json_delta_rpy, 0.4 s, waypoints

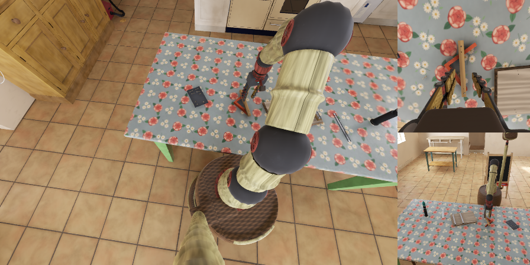R 490 -301 855, 1 0 -100, -16 -99 0, 45. Base. Camera 33 169 1623, 38 -13 -91, -31 -95 0

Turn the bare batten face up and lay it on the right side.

{"arm": {"position": {"x": -0.3, "y": 4.0, "z": -34.7}, "rotation": {"roll": 0.1, "pitch": 0.1, "yaw": 0.5}, "grip": 0.26}, "base": {"forward": 0.1, "left": 0.2, "turn_left": 0.0}}
